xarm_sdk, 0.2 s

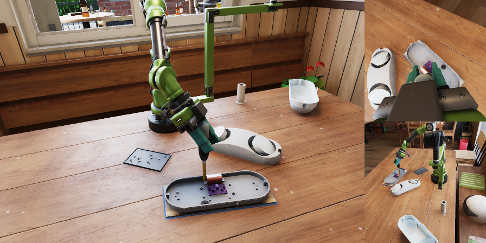R 443 22 169, 43 45 -78, 71 -71 -1, 35. Camera 967 -203 556, -84 24 -49, 30 95 -5
arm.set_servo_cartesian([443.3, 22.4, 168.9, -179.0, -38.5, 44.5])
arm.set_gripper_position(315)

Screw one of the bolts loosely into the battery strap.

arm.set_servo_cartesian([443.3, 22.5, 167.3, -179.0, -38.4, 44.6])
arm.set_gripper_position(0)
